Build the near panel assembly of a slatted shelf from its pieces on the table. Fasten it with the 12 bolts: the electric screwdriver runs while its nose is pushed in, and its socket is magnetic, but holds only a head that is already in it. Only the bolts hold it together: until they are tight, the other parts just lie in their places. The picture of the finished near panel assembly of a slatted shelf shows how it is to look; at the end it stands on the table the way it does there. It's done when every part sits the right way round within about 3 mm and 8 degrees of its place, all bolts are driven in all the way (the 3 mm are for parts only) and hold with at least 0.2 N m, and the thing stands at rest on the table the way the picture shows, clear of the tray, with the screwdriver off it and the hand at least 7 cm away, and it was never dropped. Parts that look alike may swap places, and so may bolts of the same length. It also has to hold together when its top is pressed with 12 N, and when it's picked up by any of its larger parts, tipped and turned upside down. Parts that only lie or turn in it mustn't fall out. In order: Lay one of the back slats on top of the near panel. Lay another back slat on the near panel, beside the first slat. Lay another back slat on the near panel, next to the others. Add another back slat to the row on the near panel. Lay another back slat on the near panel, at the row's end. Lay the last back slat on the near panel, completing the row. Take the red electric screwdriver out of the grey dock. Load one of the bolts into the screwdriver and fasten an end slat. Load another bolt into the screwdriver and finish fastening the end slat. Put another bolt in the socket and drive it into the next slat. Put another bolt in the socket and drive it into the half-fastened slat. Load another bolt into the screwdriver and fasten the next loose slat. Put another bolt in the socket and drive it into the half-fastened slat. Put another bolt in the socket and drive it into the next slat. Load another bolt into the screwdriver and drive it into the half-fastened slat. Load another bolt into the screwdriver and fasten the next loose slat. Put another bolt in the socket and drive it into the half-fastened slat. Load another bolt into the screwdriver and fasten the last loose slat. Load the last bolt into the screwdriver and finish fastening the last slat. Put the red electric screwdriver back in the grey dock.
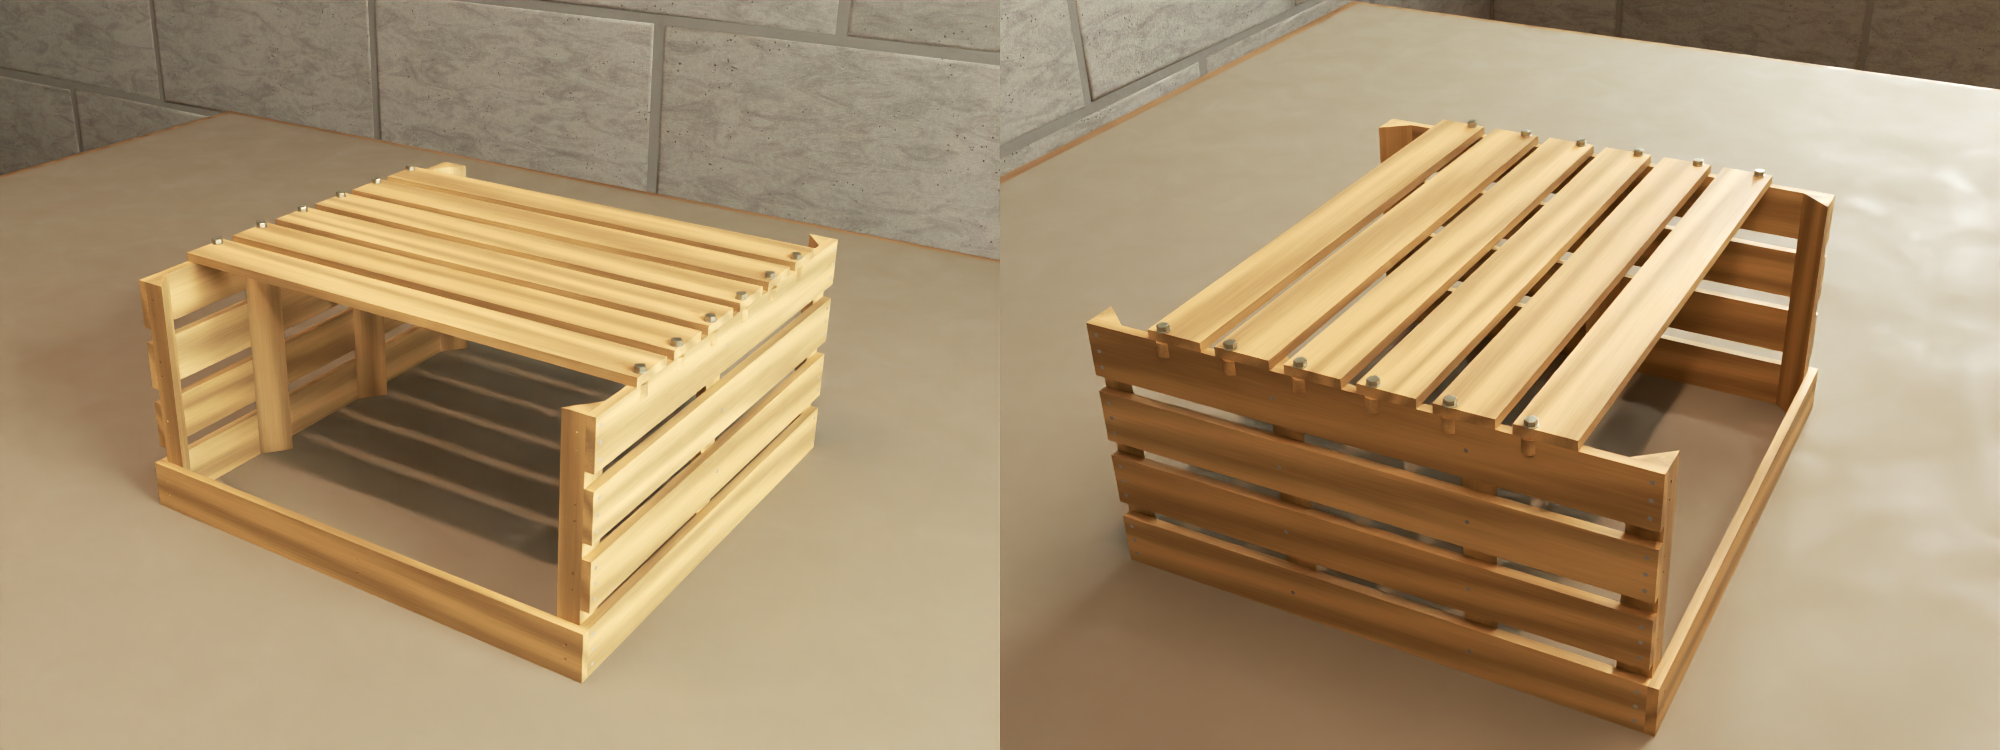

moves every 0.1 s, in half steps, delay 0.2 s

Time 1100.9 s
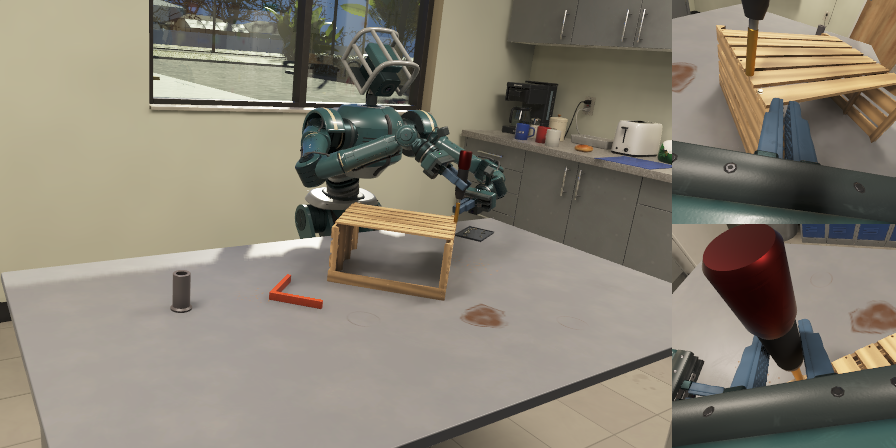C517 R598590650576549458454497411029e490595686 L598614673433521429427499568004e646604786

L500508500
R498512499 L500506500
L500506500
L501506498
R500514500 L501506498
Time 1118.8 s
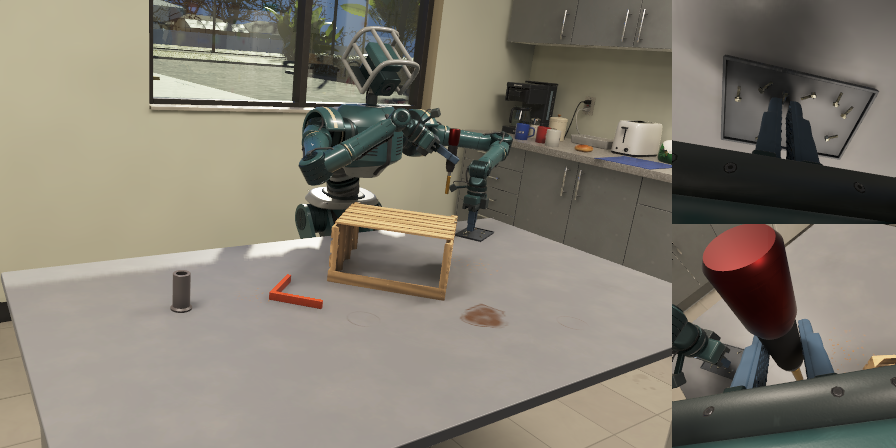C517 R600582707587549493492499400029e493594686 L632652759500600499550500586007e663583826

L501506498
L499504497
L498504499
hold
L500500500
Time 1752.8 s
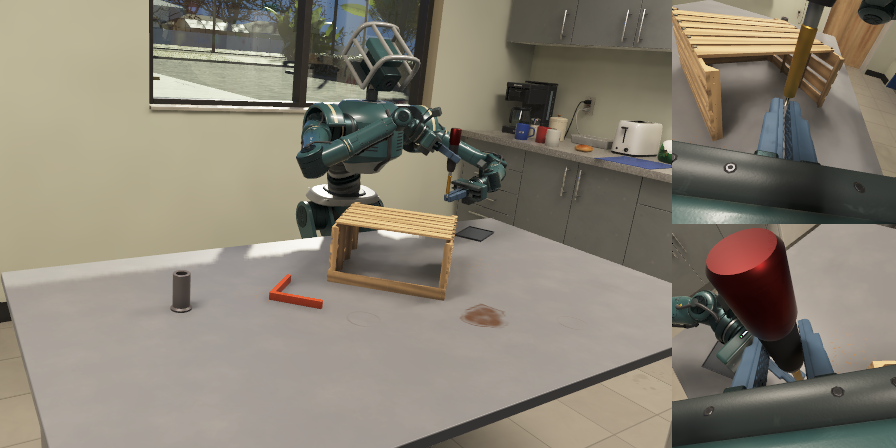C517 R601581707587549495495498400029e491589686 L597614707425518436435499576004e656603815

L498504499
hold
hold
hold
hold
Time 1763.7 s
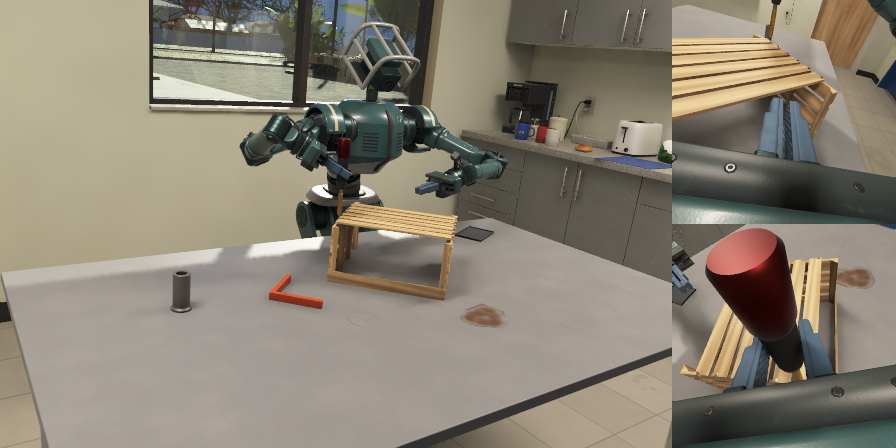C517 R516586634588547503504499400029e446586699 L568604690421518441440499580004e647595785

L428478461499504502500
L426484460497504501500
L426490460500504500500
L426494460500504500500
L431498460500504500500
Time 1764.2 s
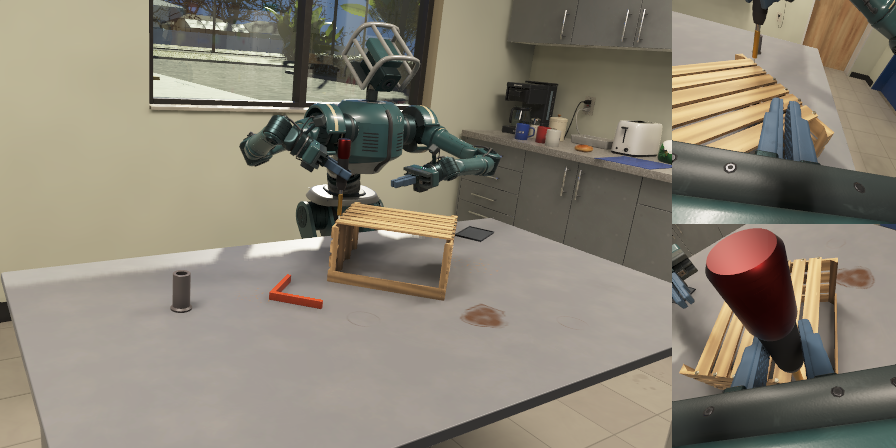C517 R516586634588547503504499400029e446586699 L547599679419517444443499582004e634591768

L436508463500504500500
L442514468500504500500e440506467
L459518479
L479518489
L493514496
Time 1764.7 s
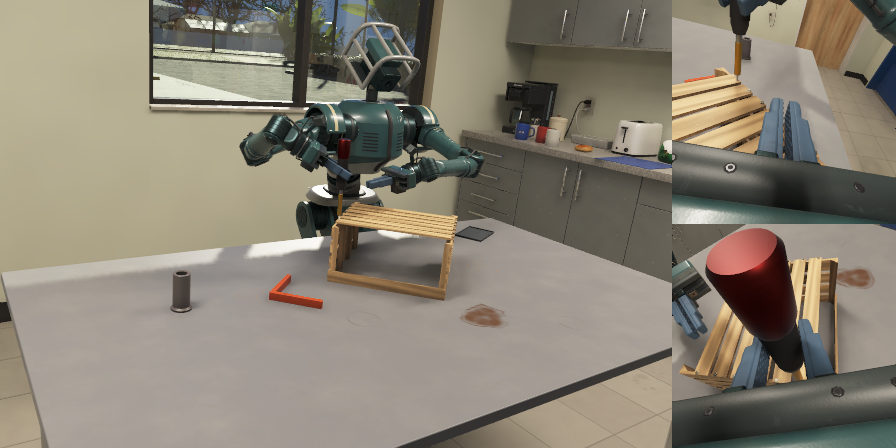C517 R516586634588547503504499400029e446586699 L530601669416518448447499585004e618593758

L499508497
hold
hold
hold
hold
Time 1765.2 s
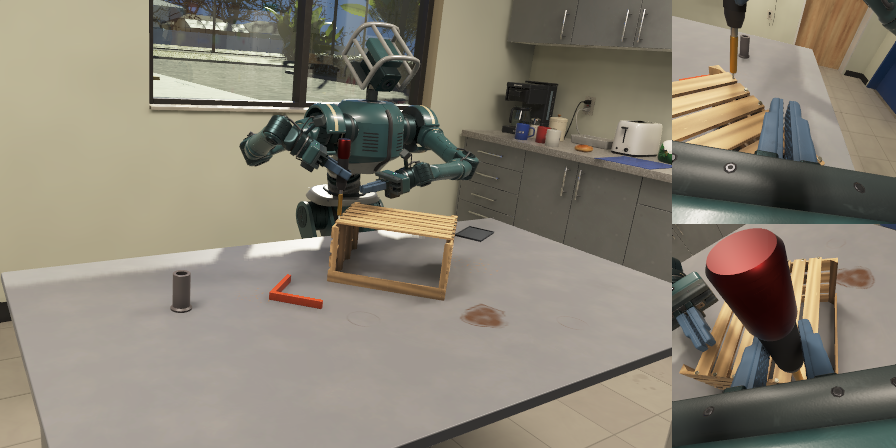C517 R516586634588547503504499400029e446586699 L528603668417518447446499584004e617594758

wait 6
R500500500
R497500501
hold
R499498502
R498494504
hold
R497498501
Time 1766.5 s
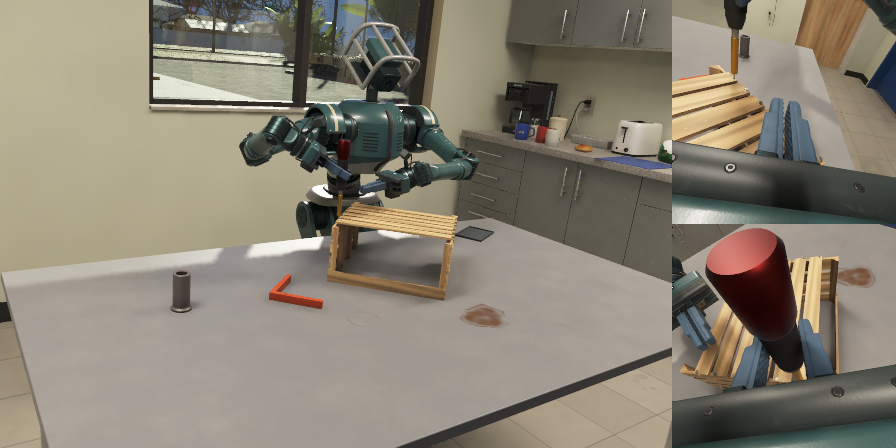C517 R516586634588547503504499400029e446586700 L528603668417518447446499584004e617594758

R501500498502500501500
R501502498
hold
R500502500
L500500500
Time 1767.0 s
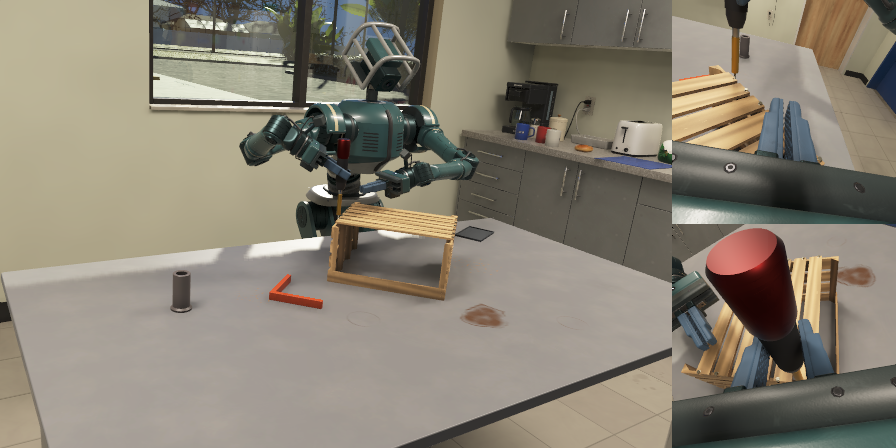C517 R516586634588547503504500400029e446586699 L528603668417518447446499584004e617594758

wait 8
R500500500
hold
R501498498
hold
hold
R502498501
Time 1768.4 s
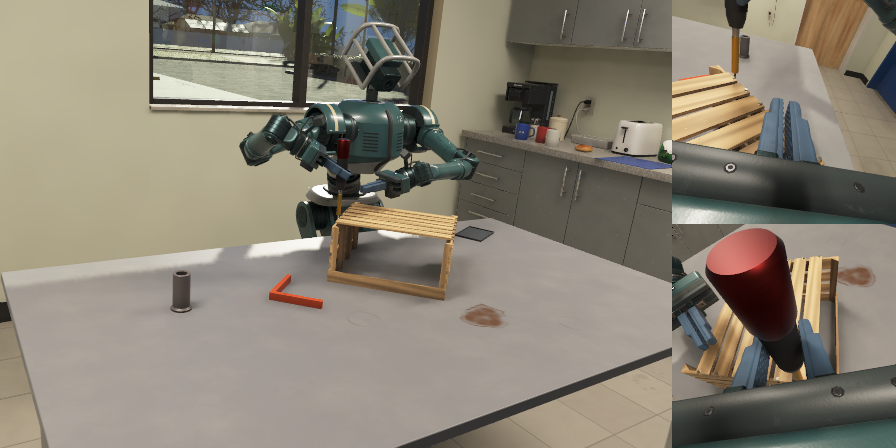C517 R516586634588548504504500400029e446586699 L528603668417518447446499584004e617594758

R503498504
R500498504
R496496503
R496498500
R496498498
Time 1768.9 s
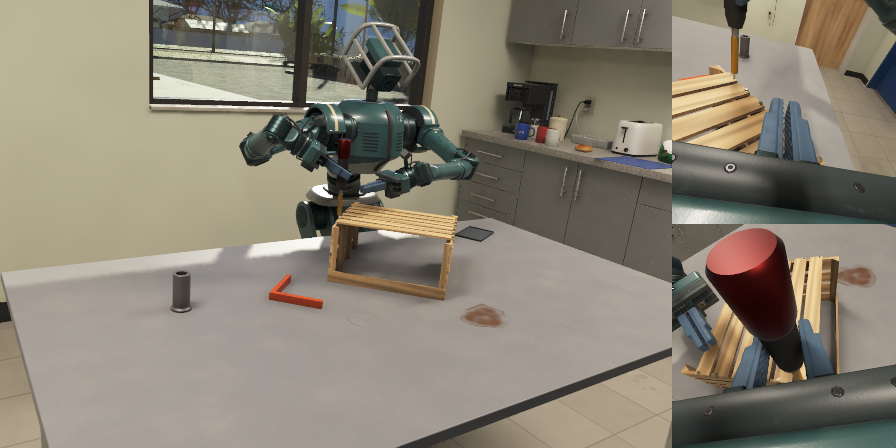C517 R516586635588548504504500400029e446586700 L528603668417518447446499584004e617594758

R497500496
hold
R503498499
R504500502
hold
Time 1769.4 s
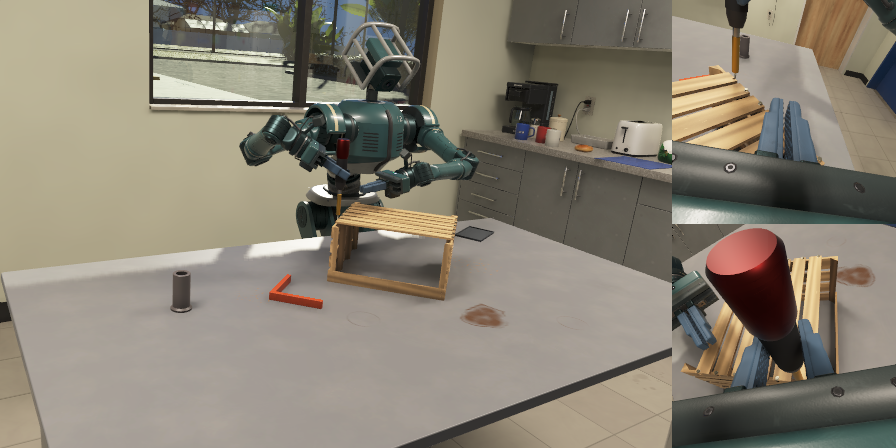C517 R516586634588547504504500400029e446586699 L528603668417518447446499584004e617594758

R499502502
hold
hold
hold
hold
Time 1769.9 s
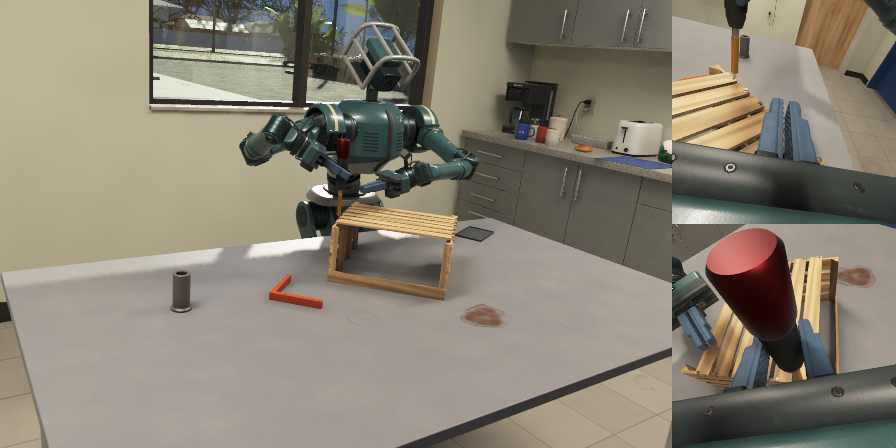C517 R516586634588547503504500400029e446586699 L528603668417518447446499584004e617594758

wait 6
R500500500
R500498500
R502498501
R502498501
R503498499
R503498499
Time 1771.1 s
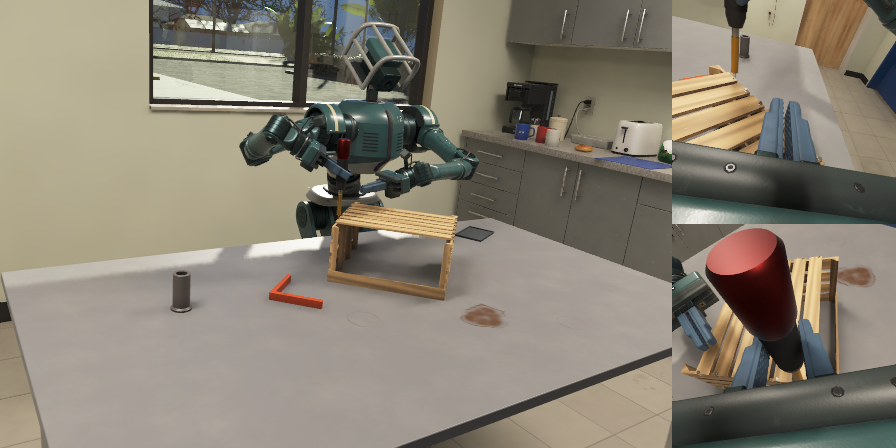C517 R516586634588548504504500400029e446586699 L528603668417518447446499584004e617594758

R502498501
R500498504
R497498505
R495498502
R496498498
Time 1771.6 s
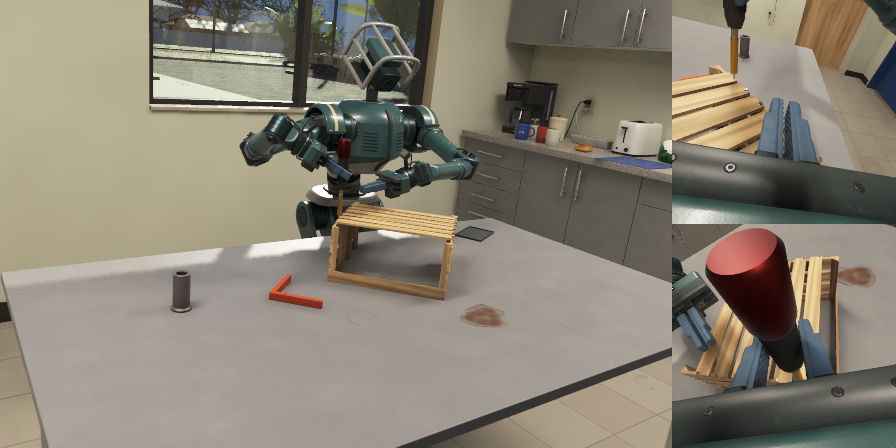C517 R516586635588548503504500400029e446586700 L528603668417518447446499584004e617594758

R498498495
R500498496
R503498495
R503498499
R501500503
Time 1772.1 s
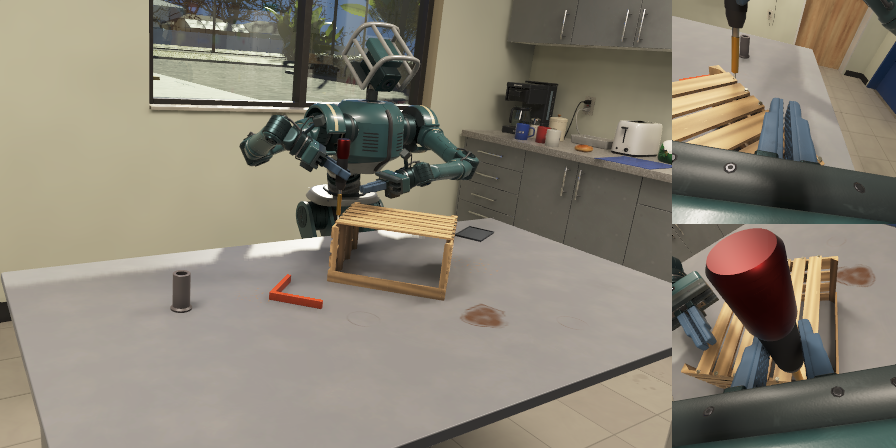C517 R516586634588548504504500400029e447586699 L528603668417518447446499584004e617594758

R500500504
R501502503
hold
hold
hold
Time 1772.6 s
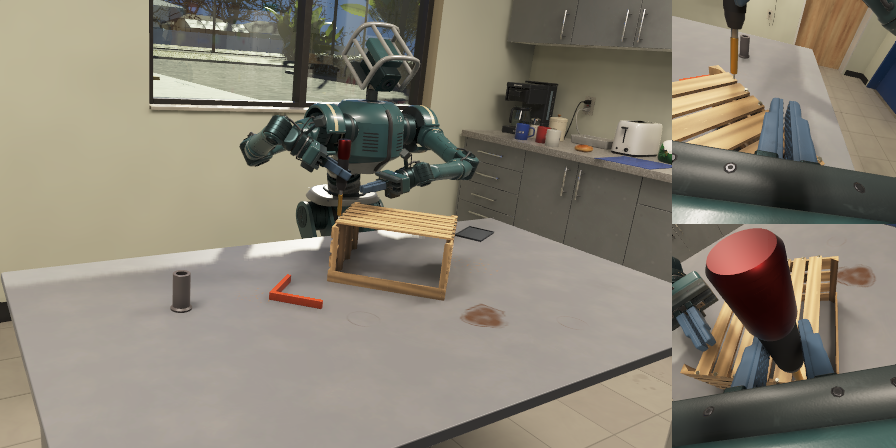C517 R516587634588548504504500400029e446586699 L528603668417518447446499584004e617594758

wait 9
R499500502
hold
R500502500
R500502500
R499504502
hold
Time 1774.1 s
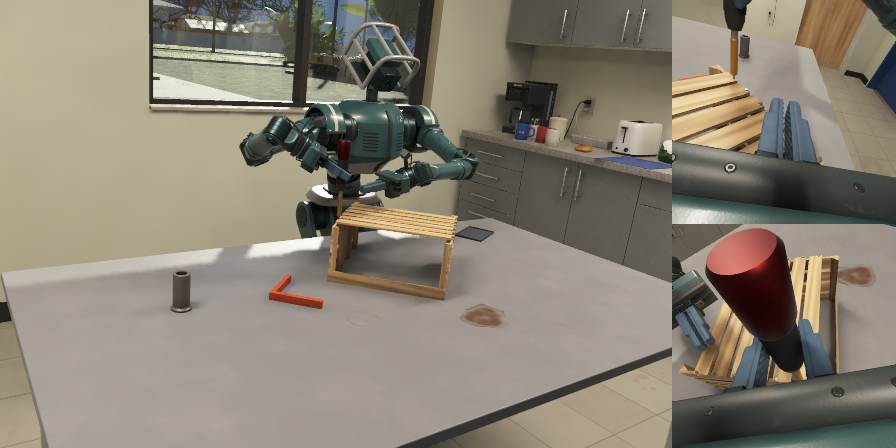C517 R516587634588548504504500400029e446586699 L528603668417518447446499584004e617594758

R499504502
R499504502
R499504502
R499506502
hold
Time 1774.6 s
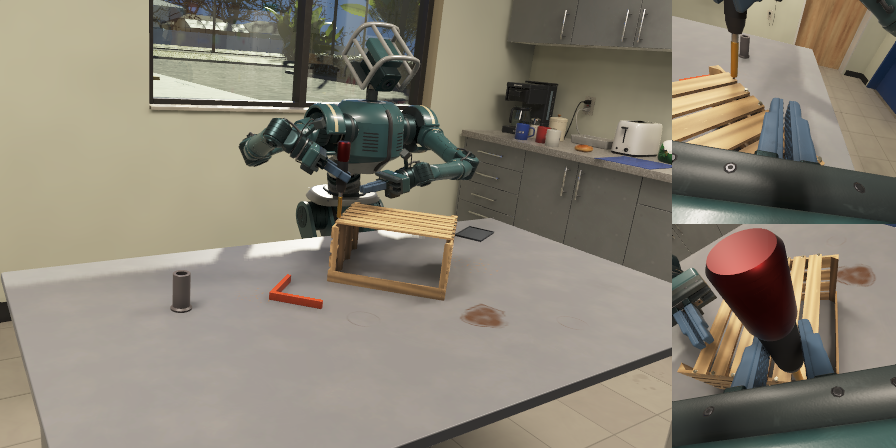C517 R516588634588547503504499400029e445587700 L528603668417518447446499584004e617594758

hold
R500506500
hold
hold
hold
hold
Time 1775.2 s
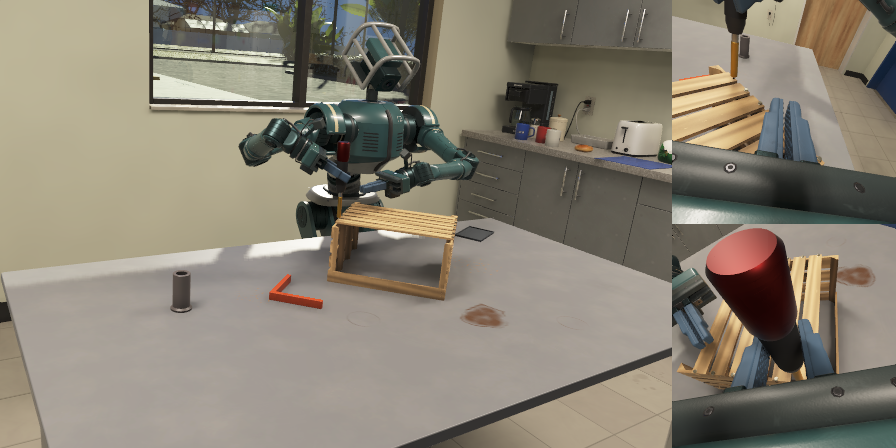C517 R516588634588547503504499400029e445587700 L528603668417517447446499584004e617594758

R500508500
hold
hold
hold
R499508497
hold
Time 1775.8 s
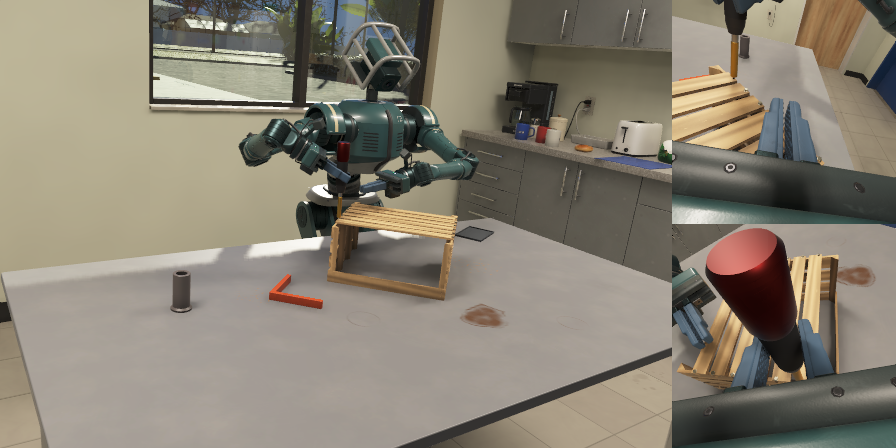C517 R516588634588547503504499400029e445587700 L528603668417517447446499584004e617594758

hold
R498508499
R500510500
hold
hold
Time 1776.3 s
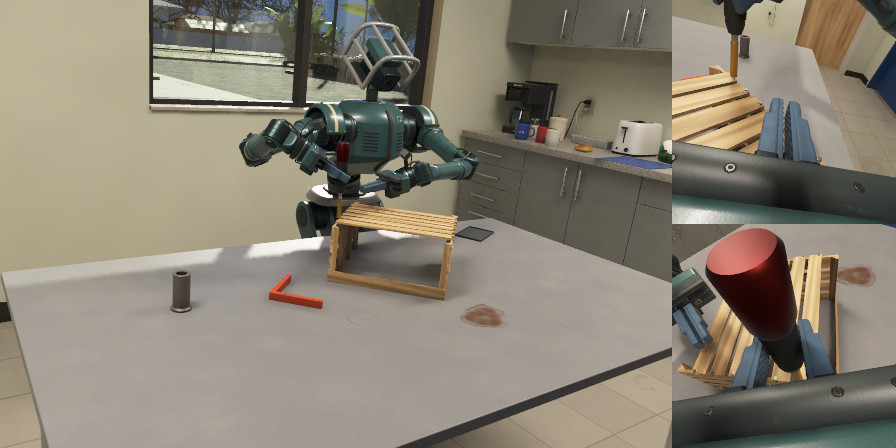C517 R516588634588547503504500400029e445587700 L528603668417517447446499584004e617594758

hold
hold
hold
hold
R499510502
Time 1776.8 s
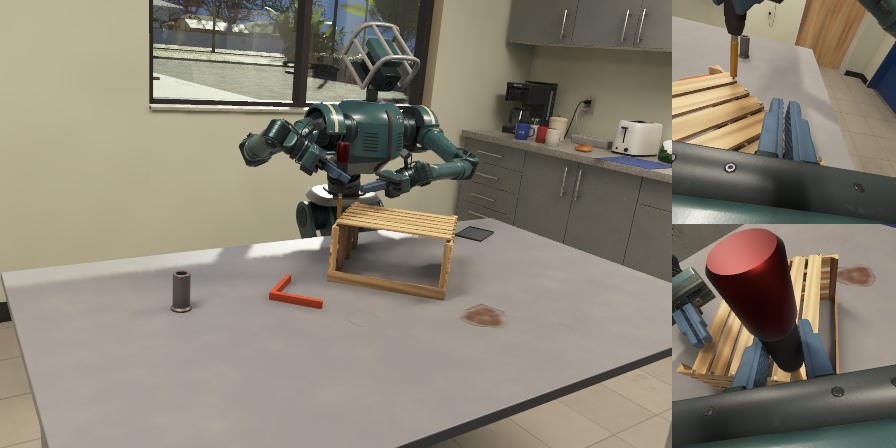C517 R516588634588547503504499400029e445587700 L528603668417517447446499584004e617594758

hold
hold
L501502498501500498500
L501504498502500496500
R500510500 L500508500503502495500
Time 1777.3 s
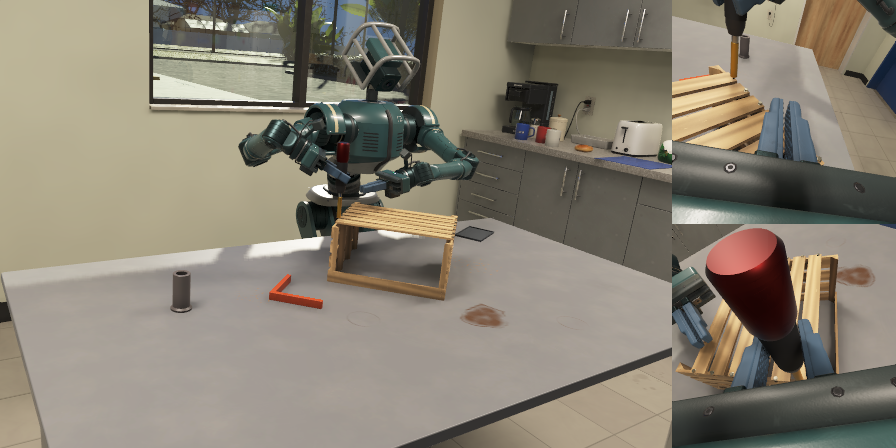C517 R516588634588546503504499400029e445587700 L528603668417518447446499584004e617594758

L497510501505502491500
L498512499508500488500
R498510499 L499514497508500488500
R500510500 L499514497508500488500
L498514499509500487500
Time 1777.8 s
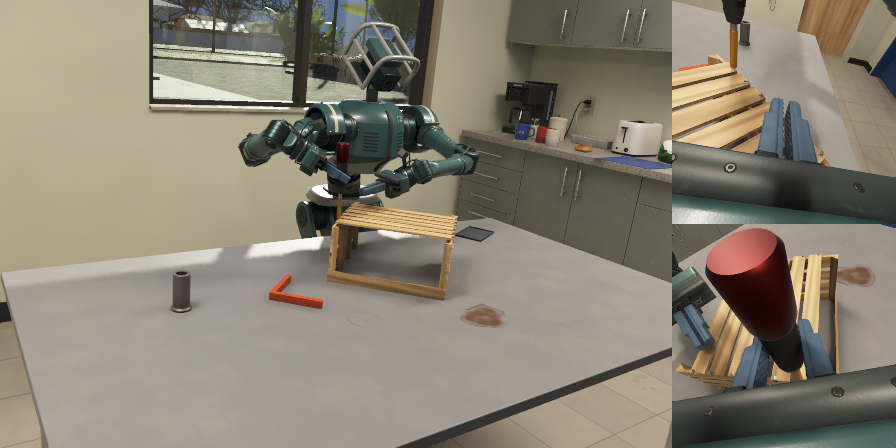C517 R516589634589546503504499400029e445587700 L528606668418527449447499585004e617588757

L500514500507500486500
R501508498 L500514500506500488500
L498514499508500488500
L498512499508500488500
R500510500 L498514499509500487500
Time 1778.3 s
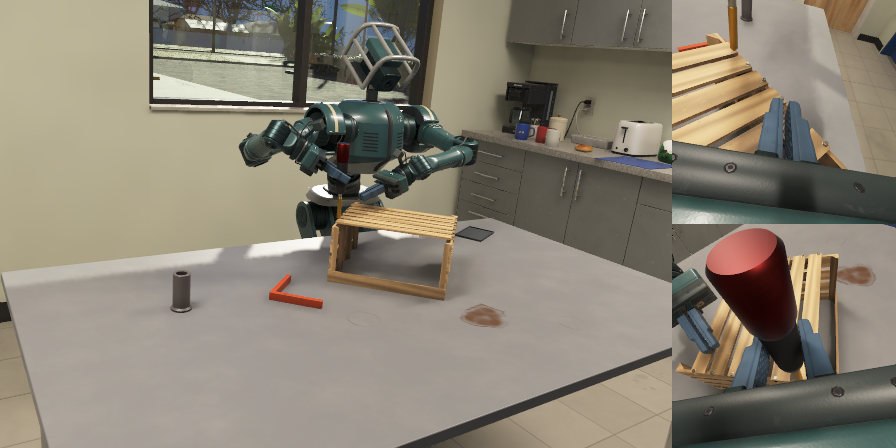C517 R516589634588547503504500400029e446587700 L528609668422540452447499585004e615581755

L499516497507500486500
L499516497507500486500
R498508499 L501514498508500488500
L500510500507500490500
R500510500 L501510498505498489500
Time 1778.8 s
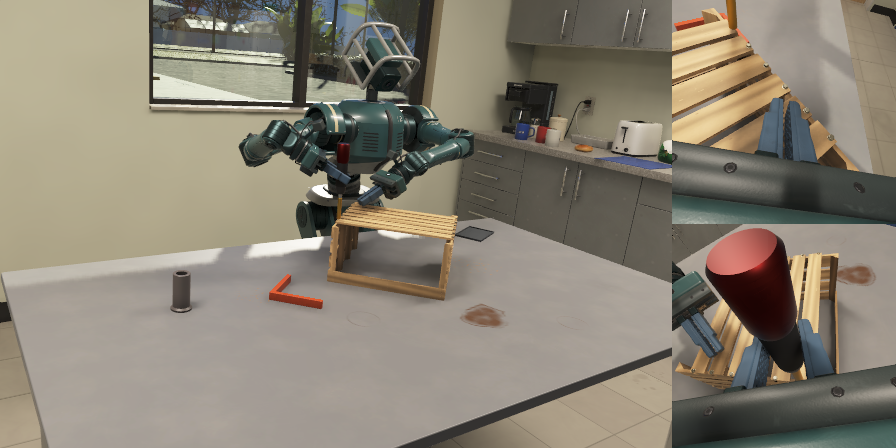C517 R516589634588547503504500400029e445587700 L528613668428552455447499585004e610575753

L501508498504498493500
L500508500502500496500
hold
R500510500 L502504501
L502506501
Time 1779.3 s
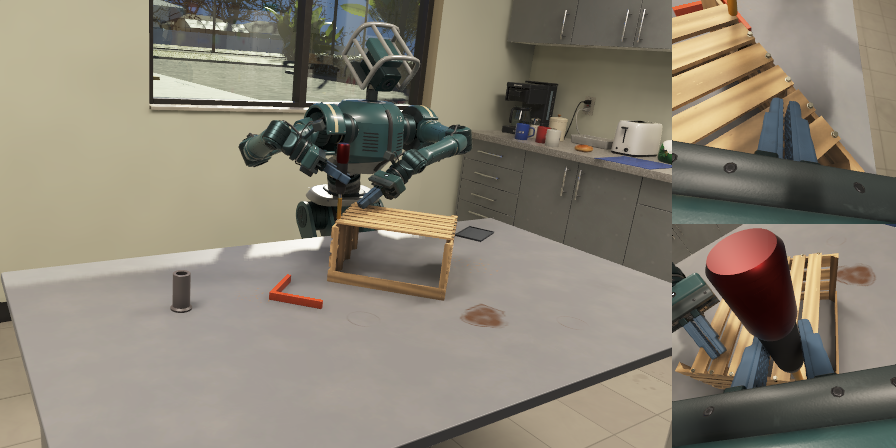C517 R516589634588547503504499400029e445587700 L528615668431557456446500584004e608572752

hold
R500510500 L500508500
hold
R500510500
hold
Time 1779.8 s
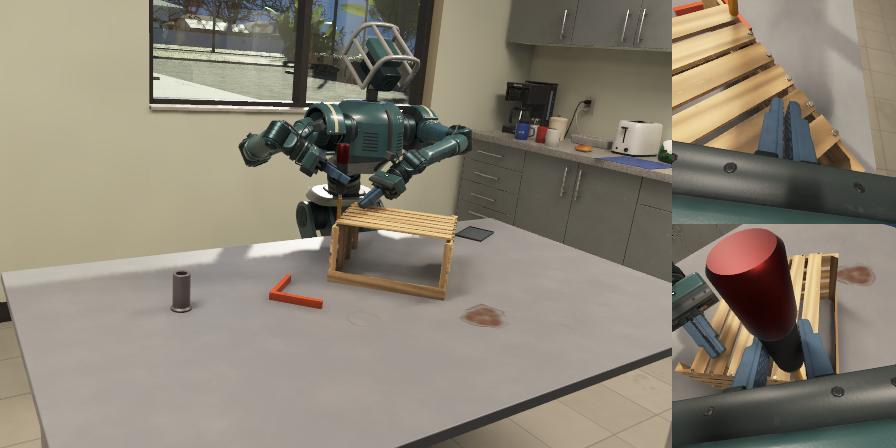C517 R516589634588547503504499400029e445587700 L528615668431557456446500584004e609572752

R500510500
hold
R500510500
hold
hold
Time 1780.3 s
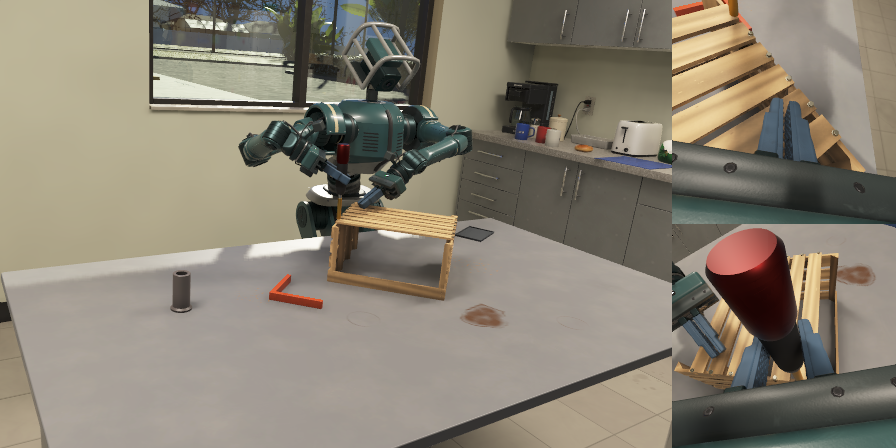C517 R516589634588547503504499400029e445587700 L528615668431557456446500584004e609573752

hold
hold
hold
hold
hold
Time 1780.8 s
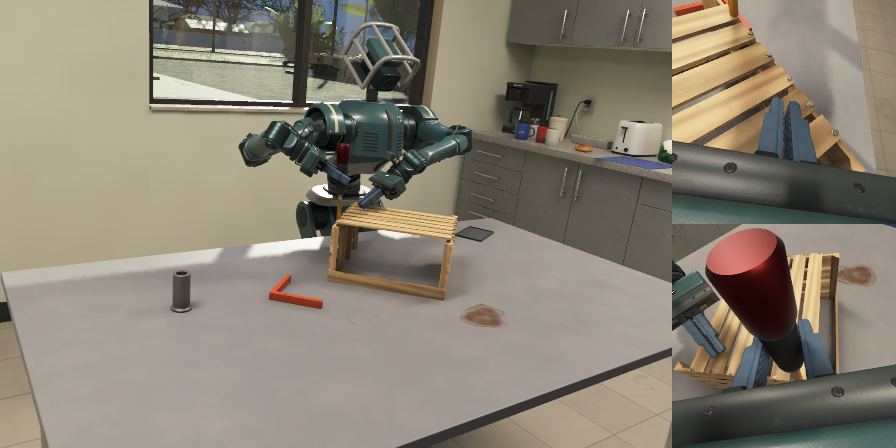C517 R516589634588547504505499400029e445587700 L528615668431557456446500584004e609573752

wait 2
R499508502
R497506501
R498506499
R498506499
hold
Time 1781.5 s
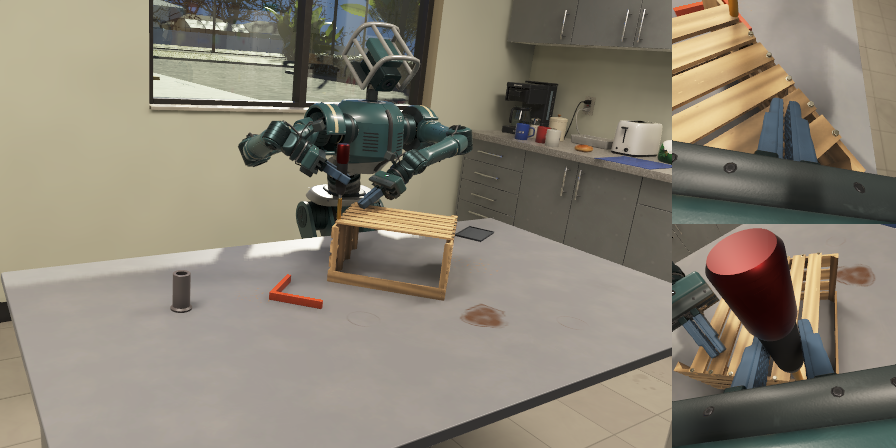C517 R516589634589546503504499400029e445587700 L528615668431557456446500584004e609573752

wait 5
R500508500
hold
hold
R500510500
hold
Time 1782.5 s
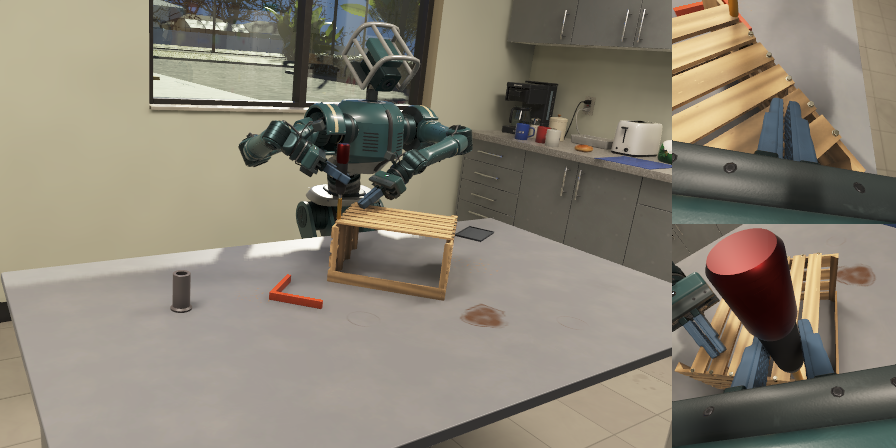C517 R516589634588547503504499400029e445587700 L528615668431557456446500584004e609573752

hold
R499510502
hold
hold
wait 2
R500510500
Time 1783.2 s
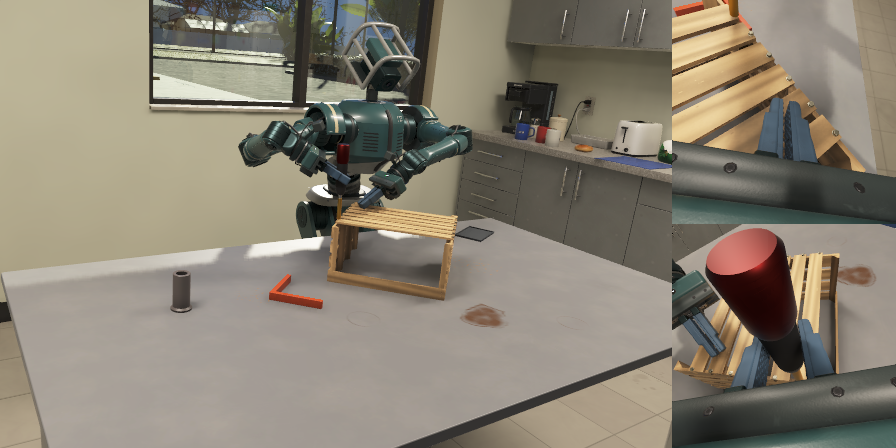C517 R516589634588547503505498400029e445587700 L528615668431557456446500584004e609573752

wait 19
R500508500
R500504500504498502500
R500502500504494502500
R502498501502490501500
R501494503502490501500
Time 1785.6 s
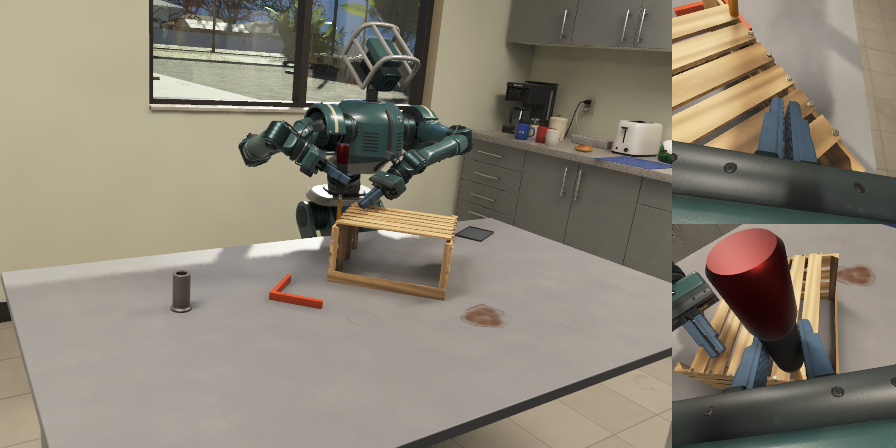C517 R516589634588547504505499400029e446587700 L528615668431557456446500584004e609573752

R499488502502494501500
R497478501
R498478499
R501482498
R501490498
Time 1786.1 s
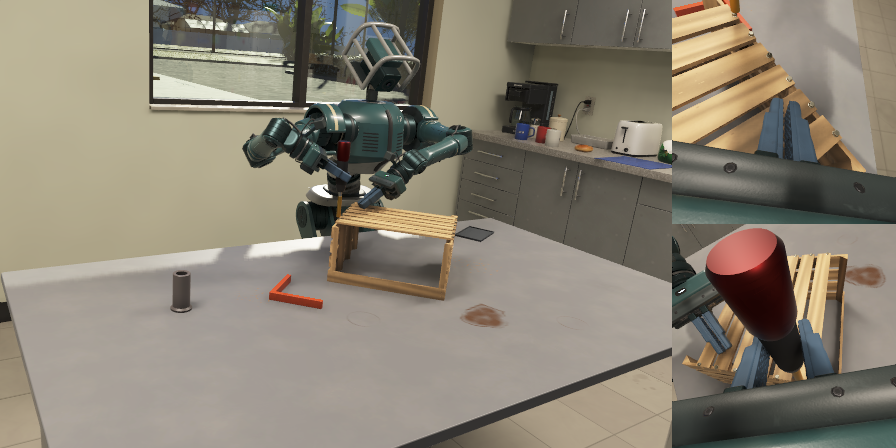C517 R516586635588547509510500401029e449586697 L528615668431557456446500584004e609572752

hold
hold
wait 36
R500498500 L499506502
R500494500 L499504502
R498486499498504499500 L502496501
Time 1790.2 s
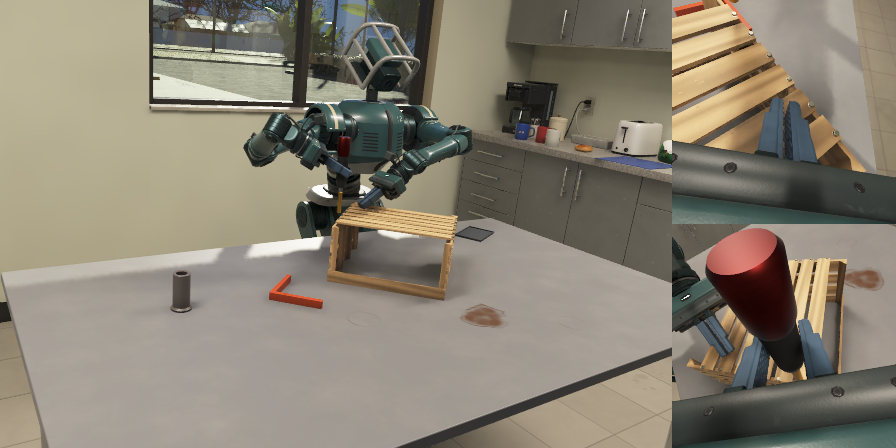C517 R516584634588547509510500401029e450586697 L528615668431557456446500584004e609572752

R495478497498510499500 L507484504
R487476495500516500500 L516468508500500500522
R479480492500524500500 L534458513
R474488489500532500500 L552456517
R470498489500540500500 L568456526
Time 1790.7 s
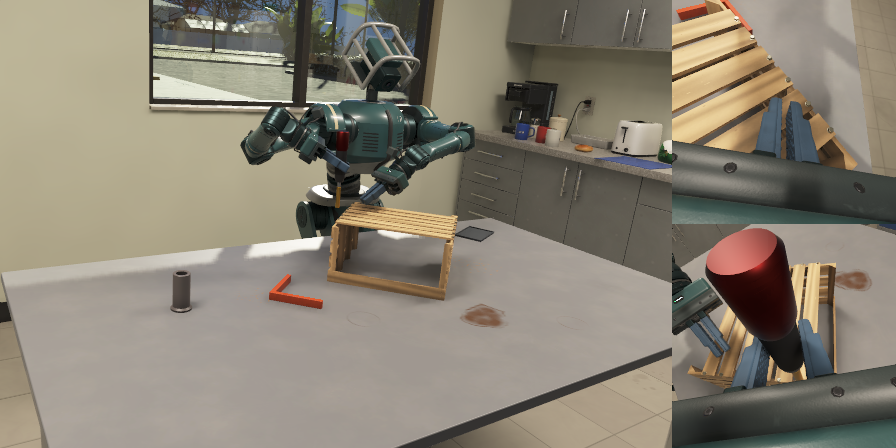C517 R514580633588547499499500400029e445584700 L532609670431557456446500584016e613568754

R464510491499542502500 L578462531
R462522492499542502500 L584466534
R462534492498542499500 L586472535
R463542493498540499500 L585472536
R467544494499536502500 L588474538
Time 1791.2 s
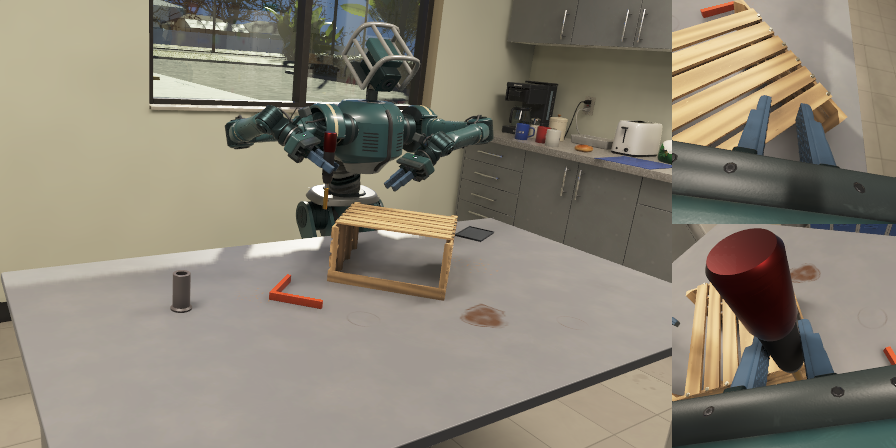C517 R505584631581548466462499408029e428573715 L553599677431557456446500584026e631563764

R471542492499532502500 L591476537e555494555
R477534493500524500500 L592478536
R487522495500514500500 L589482536
R495508497500506500500 L591482537
L595486537
